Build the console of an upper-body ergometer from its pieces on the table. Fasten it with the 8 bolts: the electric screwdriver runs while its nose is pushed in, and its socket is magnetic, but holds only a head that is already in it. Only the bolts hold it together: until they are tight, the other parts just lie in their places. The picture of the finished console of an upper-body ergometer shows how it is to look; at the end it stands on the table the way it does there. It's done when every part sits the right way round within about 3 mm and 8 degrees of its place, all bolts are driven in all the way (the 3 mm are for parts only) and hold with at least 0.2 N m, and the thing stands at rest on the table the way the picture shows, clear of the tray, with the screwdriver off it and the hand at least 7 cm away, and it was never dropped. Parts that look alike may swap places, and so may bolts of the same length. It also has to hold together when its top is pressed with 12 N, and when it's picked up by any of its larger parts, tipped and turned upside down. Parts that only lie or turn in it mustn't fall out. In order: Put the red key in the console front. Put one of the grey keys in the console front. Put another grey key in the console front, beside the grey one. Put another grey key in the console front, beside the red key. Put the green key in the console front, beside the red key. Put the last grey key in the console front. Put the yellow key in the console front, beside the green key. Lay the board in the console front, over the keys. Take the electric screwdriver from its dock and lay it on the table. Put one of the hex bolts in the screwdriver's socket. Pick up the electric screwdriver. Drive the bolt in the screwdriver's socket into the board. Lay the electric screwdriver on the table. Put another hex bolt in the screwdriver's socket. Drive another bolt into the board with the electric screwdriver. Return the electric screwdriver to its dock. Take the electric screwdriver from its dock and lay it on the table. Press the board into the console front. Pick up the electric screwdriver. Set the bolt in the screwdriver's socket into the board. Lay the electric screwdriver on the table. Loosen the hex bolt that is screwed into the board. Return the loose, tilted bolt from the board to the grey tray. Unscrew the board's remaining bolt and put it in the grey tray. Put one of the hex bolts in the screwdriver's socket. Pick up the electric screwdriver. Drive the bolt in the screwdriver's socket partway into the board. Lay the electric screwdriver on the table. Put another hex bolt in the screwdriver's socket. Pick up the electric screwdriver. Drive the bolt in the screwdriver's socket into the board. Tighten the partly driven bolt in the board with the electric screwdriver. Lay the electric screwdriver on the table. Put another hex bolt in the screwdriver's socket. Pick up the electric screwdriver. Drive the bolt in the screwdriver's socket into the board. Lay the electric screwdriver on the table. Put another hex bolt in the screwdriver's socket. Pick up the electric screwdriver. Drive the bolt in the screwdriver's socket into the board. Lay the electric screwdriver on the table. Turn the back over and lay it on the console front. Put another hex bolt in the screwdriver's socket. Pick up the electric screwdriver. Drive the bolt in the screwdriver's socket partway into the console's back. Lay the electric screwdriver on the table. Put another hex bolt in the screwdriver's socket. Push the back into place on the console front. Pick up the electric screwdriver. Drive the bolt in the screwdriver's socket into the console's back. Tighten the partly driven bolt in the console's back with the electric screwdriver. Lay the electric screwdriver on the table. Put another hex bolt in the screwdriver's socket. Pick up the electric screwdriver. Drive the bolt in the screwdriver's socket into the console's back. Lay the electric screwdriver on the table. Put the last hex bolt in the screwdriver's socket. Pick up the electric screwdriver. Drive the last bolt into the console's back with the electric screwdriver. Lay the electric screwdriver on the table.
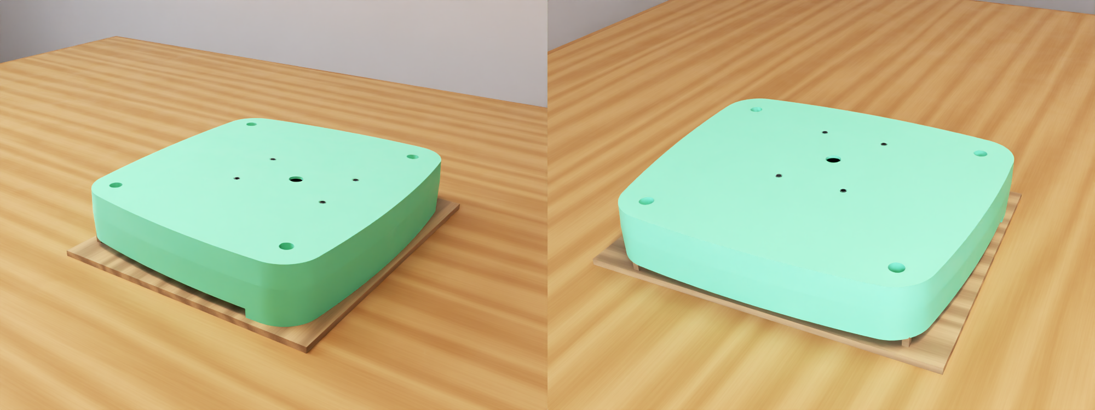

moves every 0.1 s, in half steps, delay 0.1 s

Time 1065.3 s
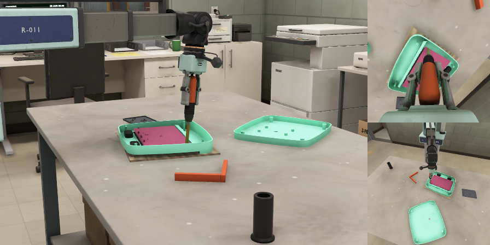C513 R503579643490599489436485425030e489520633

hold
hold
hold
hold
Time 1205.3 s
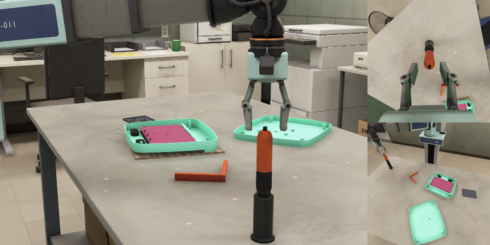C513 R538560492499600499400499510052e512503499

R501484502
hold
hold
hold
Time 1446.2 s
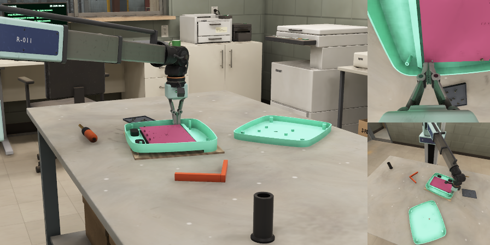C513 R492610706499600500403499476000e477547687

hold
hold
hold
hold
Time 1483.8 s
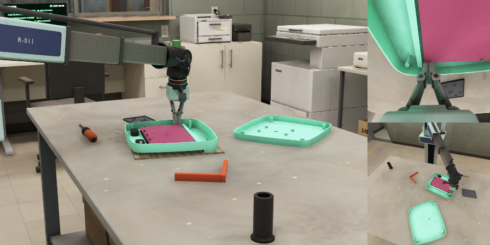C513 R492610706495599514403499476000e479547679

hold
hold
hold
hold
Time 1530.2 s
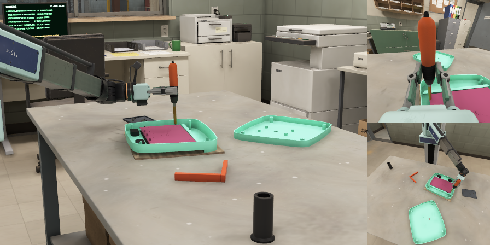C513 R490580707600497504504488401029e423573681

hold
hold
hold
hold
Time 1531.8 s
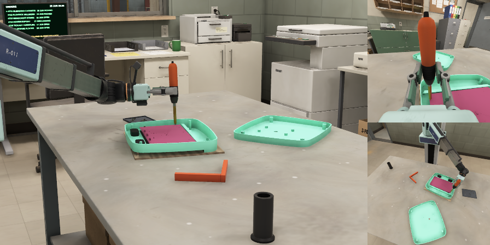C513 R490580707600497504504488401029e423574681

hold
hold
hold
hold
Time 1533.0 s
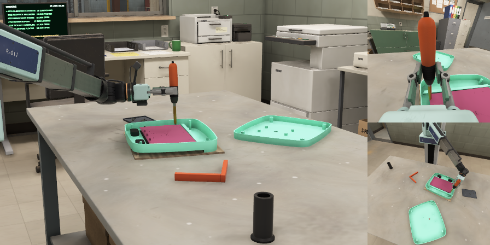C513 R490580707600497505504489401029e423574681

hold
hold
R500506500
hold
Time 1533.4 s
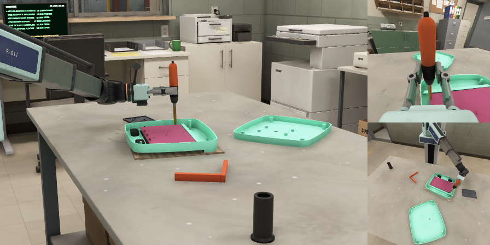C513 R490580707600497505504489401029e423574681

hold
hold
hold
hold
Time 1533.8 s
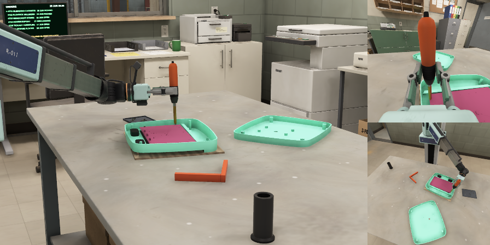C513 R490580707600497505504489401029e423574681

hold
hold
hold
hold
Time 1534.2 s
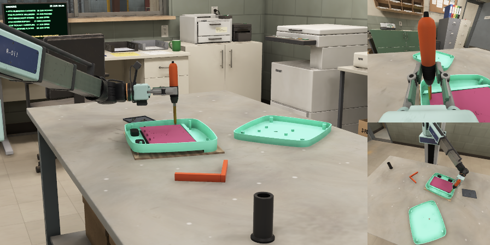C513 R490580707600497505504488401029e423573681

hold
hold
hold
hold
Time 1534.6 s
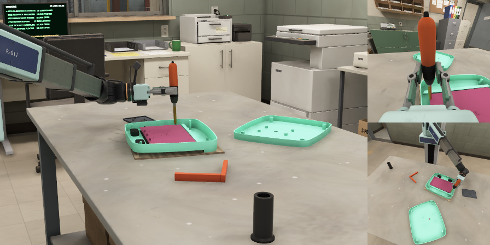C513 R490580707600497505504488401029e423574681

hold
hold
hold
hold
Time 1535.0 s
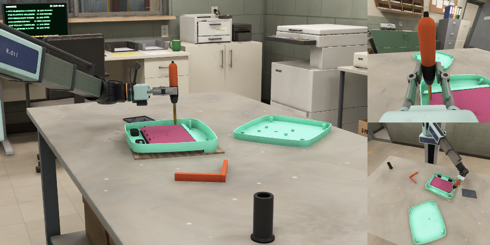C513 R490580707600497504504488401029e423574681

hold
hold
hold
hold
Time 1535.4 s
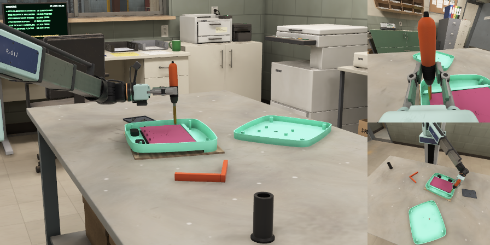C513 R490580707600497504504488401029e423574681

hold
hold
hold
hold
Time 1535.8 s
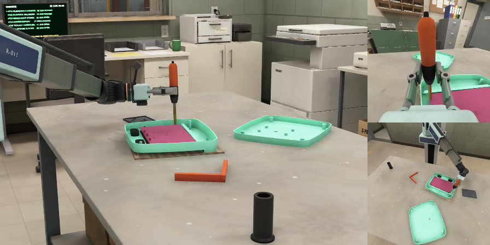C513 R490580707600497505504488401029e423574681

hold
hold
hold
hold
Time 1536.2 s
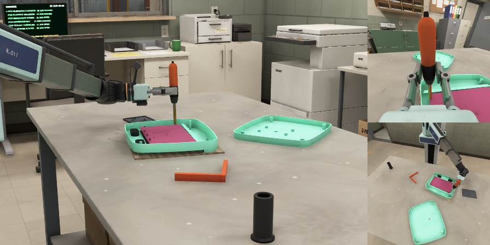C513 R490580707600497505504488401029e423573681

hold
hold
hold
hold
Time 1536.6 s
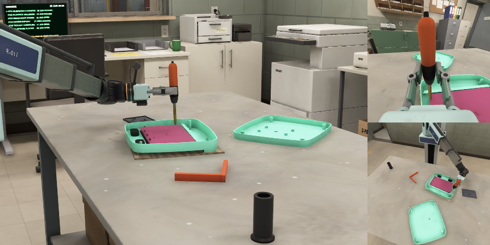C513 R490580707600497505504488401029e423574681

hold
hold
hold
hold
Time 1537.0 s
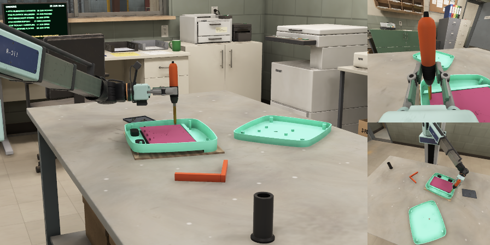C513 R490580707600497504504488401029e423573681

hold
hold
hold
hold
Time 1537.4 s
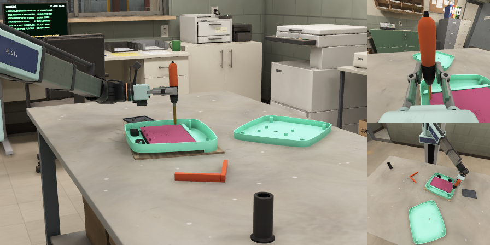C513 R490580707600497504504488401029e423574682

hold
hold
hold
hold
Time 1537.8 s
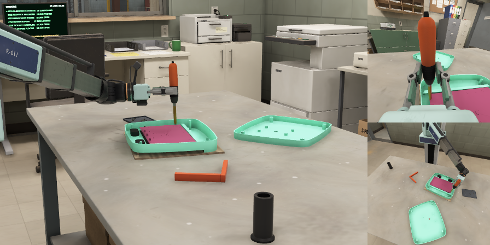C513 R490580707600497505504488401029e423573682

hold
hold
hold
hold
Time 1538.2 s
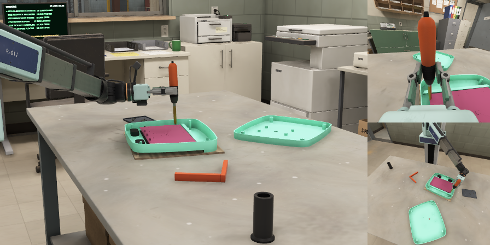C513 R490580707600497504504488401029e423574682

hold
hold
hold
hold
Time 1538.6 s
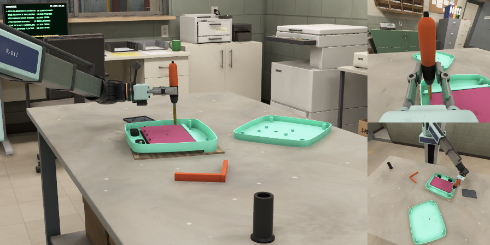C513 R490580707600497505504488401029e423573682

hold
hold
hold
hold
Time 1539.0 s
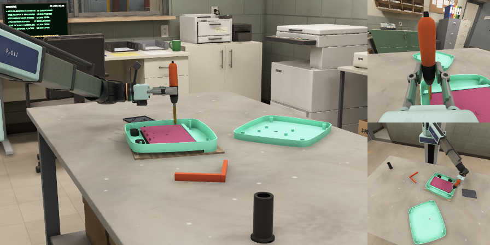C513 R490580707600497505504488401029e423574681

hold
hold
hold
hold
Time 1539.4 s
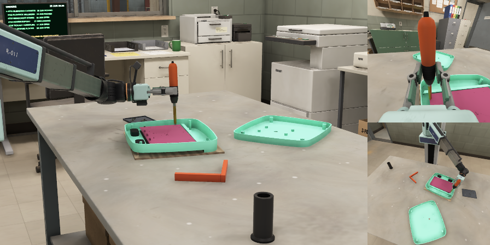C513 R490580707600497505504488401029e423573681

hold
hold
hold
hold
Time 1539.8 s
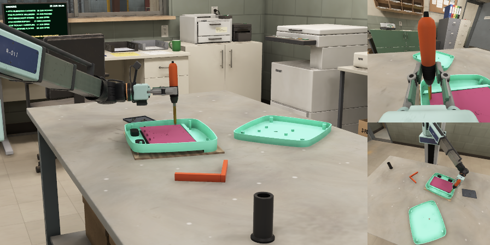C513 R490580707600497505504488401029e423573682

hold
hold
hold
hold
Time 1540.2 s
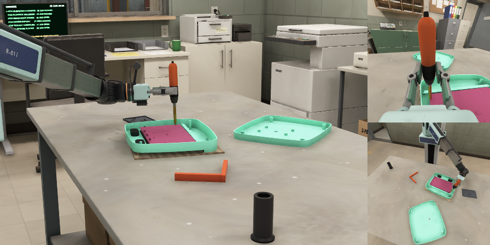C513 R490580707600497504504488401029e423574682

hold
hold
hold
hold
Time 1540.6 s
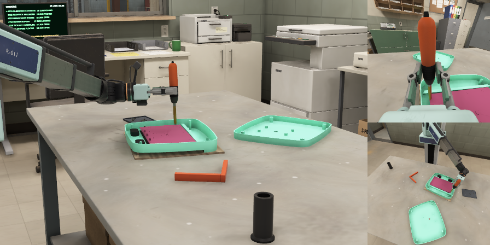C513 R490580707600497505504488401029e423573681

hold
hold
R499504498
R500500500
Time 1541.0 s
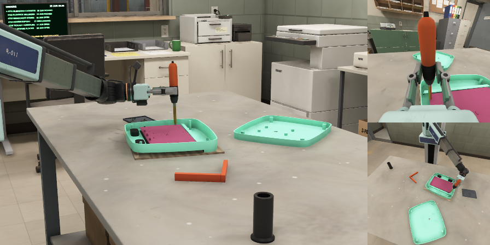C513 R490580707600497504504488401029e423573682

R500498500
hold
hold
hold
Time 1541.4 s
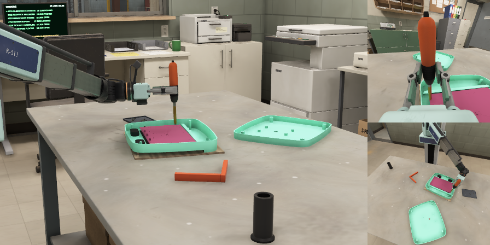C513 R490579707600498504504488401029e423573682

hold
hold
hold
hold
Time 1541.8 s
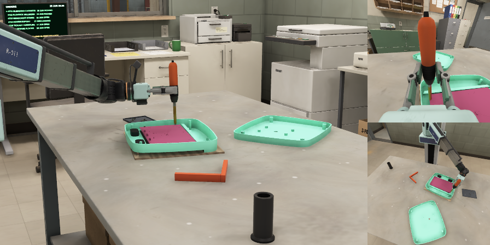C513 R490579707600497504504488401029e423573682

hold
hold
hold
hold
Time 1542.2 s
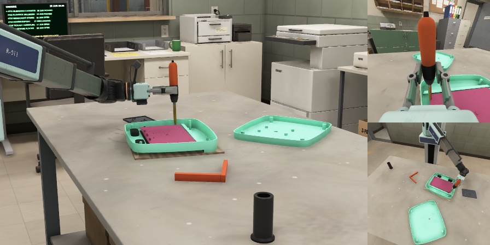C513 R490579707600497504504488401029e423573682

hold
hold
hold
hold
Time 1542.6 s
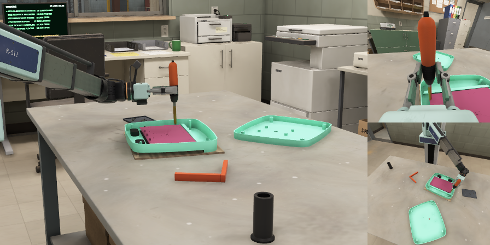C513 R490579707600497504504488401029e423573682

hold
hold
hold
hold
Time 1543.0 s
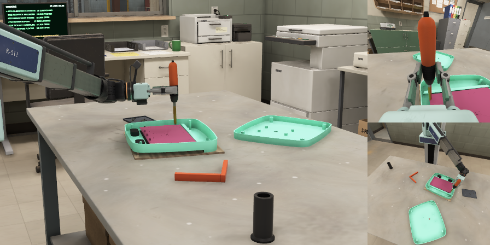C513 R490579707600497504504488401029e423573682

hold
hold
hold
hold
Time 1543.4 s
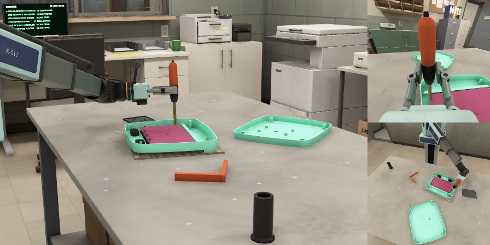C513 R490579707600497504504488401029e423573682

hold
hold
hold
hold
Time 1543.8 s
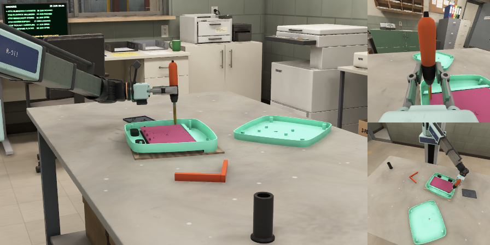C513 R490579707600497504504488401029e423573682

hold
hold
hold
hold
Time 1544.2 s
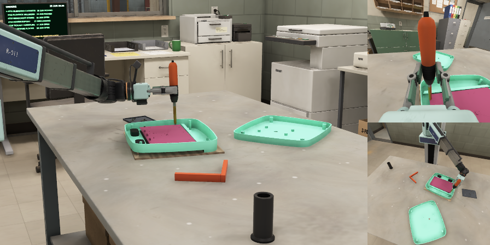C513 R490579707600497504504488401029e423573682

hold
hold
hold
hold
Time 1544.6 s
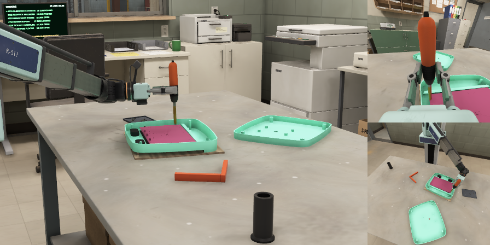C513 R490579707600497504504488401029e423573682

hold
hold
hold
hold
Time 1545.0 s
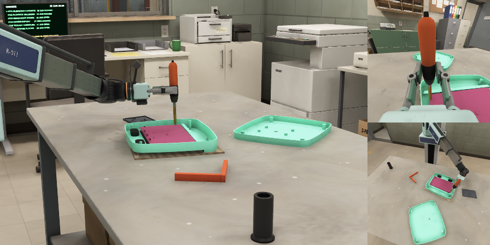C513 R490579707600497504504488401029e423573682

hold
hold
hold
hold
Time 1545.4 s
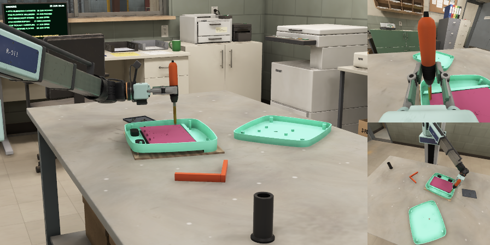C513 R490579707600497504504488401029e423573682

hold
hold
hold
hold
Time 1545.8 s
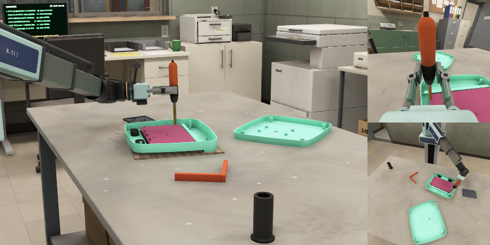C513 R490579707600497504504488401029e423573682

hold
hold
hold
hold
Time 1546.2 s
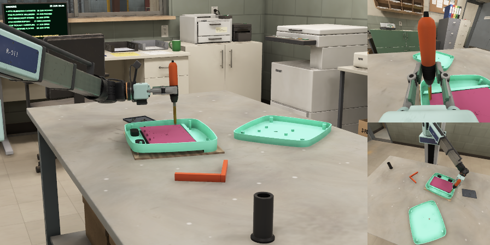C513 R490579707600497504504488401029e423573682

hold
hold
hold
hold
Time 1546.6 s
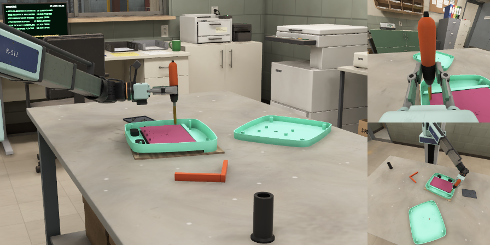C513 R490579707600497504504488401029e423573682

hold
hold
R500500500
R502498499
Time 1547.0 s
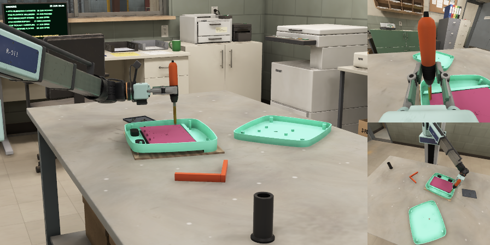C513 R490579707600497504504488401029e423573682

hold
hold
hold
hold
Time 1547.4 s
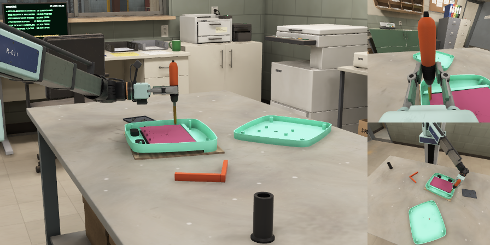C513 R491579707600498504504488401029e423572682

hold
hold
hold
hold
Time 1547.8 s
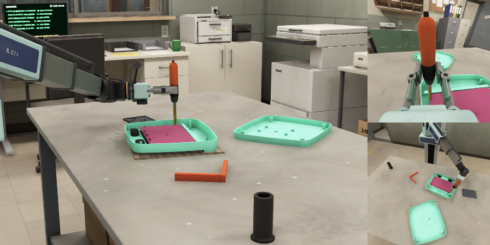C513 R491579707600498504504488401029e423572682

hold
hold
hold
hold
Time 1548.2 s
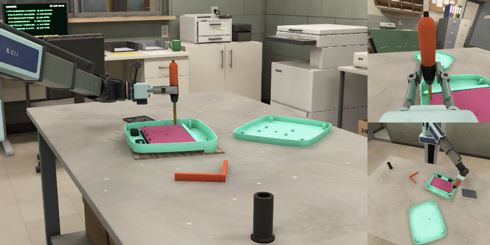C513 R491579707600498504504488401029e423572682

R500496500
hold
R500494500499500498500
hold
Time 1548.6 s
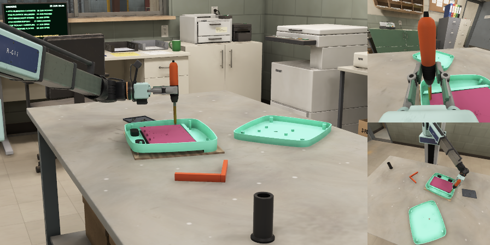C513 R491579707600499504504488401029e423572682

hold
hold
R499498498
hold
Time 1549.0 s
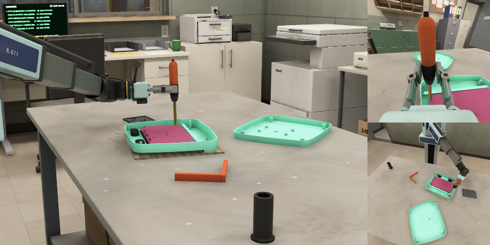C513 R491578707600498504504488401029e423572682

hold
hold
hold
hold
